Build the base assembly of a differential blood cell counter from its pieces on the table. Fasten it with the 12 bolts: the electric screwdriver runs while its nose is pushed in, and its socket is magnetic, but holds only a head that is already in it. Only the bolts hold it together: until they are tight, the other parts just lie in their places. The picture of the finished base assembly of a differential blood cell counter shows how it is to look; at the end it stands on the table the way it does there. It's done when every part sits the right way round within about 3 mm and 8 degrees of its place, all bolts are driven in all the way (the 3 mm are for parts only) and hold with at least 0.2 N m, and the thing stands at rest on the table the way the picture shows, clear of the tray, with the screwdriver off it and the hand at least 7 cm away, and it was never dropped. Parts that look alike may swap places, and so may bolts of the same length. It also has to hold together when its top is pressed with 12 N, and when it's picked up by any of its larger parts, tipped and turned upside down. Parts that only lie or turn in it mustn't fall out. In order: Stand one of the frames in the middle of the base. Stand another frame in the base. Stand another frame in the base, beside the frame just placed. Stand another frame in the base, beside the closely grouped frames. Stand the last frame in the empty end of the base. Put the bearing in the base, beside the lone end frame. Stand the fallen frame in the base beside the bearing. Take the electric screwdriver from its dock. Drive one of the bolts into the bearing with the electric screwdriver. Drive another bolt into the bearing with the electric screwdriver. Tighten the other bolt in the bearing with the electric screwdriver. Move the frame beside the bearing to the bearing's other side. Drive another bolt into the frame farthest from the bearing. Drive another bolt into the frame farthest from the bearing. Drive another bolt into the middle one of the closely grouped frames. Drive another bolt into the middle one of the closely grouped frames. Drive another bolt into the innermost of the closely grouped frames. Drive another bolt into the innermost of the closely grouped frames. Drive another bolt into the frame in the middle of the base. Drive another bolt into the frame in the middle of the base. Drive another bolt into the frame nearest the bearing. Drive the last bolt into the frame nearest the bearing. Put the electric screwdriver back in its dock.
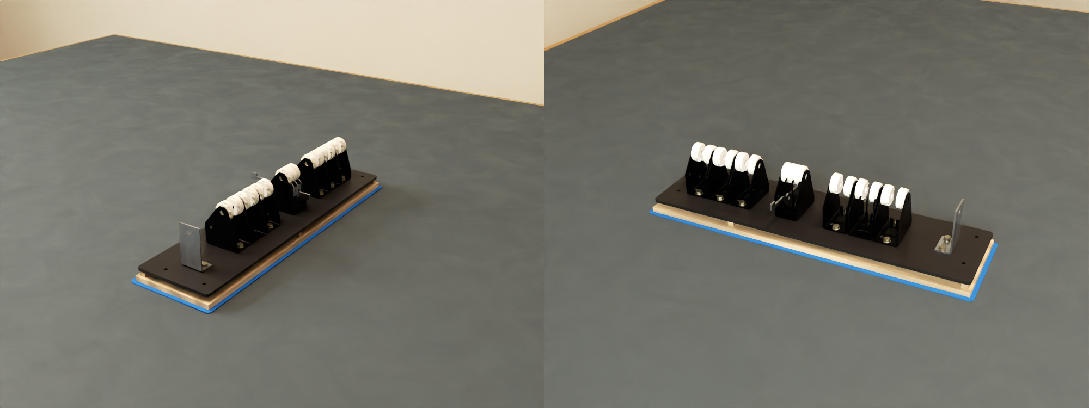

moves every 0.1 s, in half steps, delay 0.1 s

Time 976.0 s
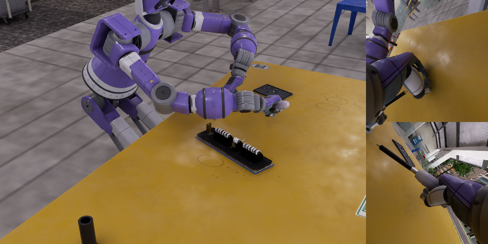C528 R587715657555583509550459576000t535565602i520541565m506540564r490538559e478683639 L544724694518595476579501561000t518464606i519442607m506455563r490457556e558664790

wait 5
Li499499502
hold
hold
hold
Li499498501
hold
Rm501507494
hold
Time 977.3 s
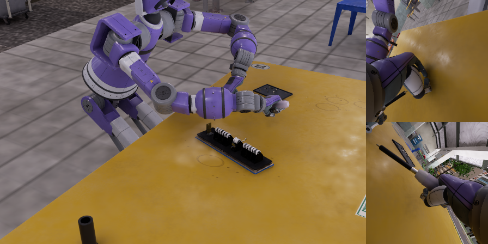C528 R587715657555583509550459576000t535565602i520541565m505540564r490538558e478683639 L544724694518595476579501561000t518464606i518442607m506455563r490457556e558664790

hold
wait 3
Ri501506493m500508495
hold
Rm499508495
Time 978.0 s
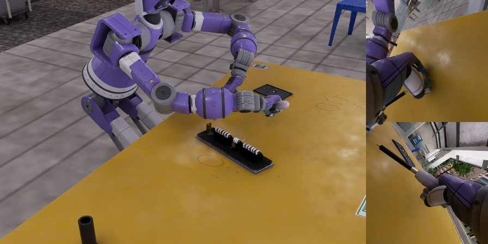C528 R587715657555583509550459576000t535565602i521540565m506540564r490538558e478683639 L544724694518595476579501561000t518464606i518442607m506455563r490457556e558664790

hold
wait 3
R503492497 L501496502502498499500
R507478490 L500482506502496499500
R506462476495500497500 L507474517505484503500
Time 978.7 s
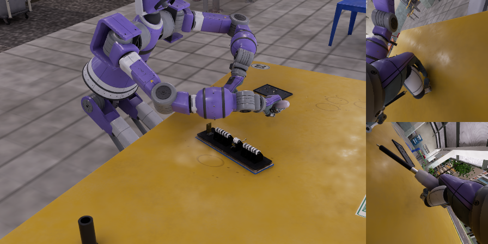C528 R587713656555583509550459576000t535565602i521540565m505540564r490538558e478682639 L544723694518596477579500562000t518464606i518441608m506455563r490457556e558663790

R493454452487502491500 L523478531512464507500t500501500i500500499m500501505r500502505
R481450431479506483500 L538488541520446511500t500501501m500500506r500503506e495472533
R474450420474508480500 L546494545522438513500m500500506r500502508
R471450417471508479500r499505496 L549496551520434511500m500500502
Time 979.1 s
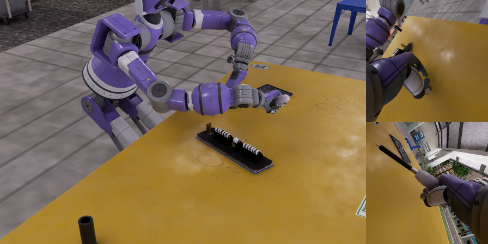C528 R585703643563578496549464579000t535565602i521540565m505540564r490538558e472678632 L551719703517598494555496584001t518464606i518441607m506456569r490460562e557658797

R470452415471506477500 L548496553517430510500t500501500m500500502r500500504
R473454416471506477500 L547494551515430508500i500500501m500500502
R472454414471506477500i500507494 L549496551512428507500
R473452416471508477500m501507495 L549496551508430506500m500500502e483486538
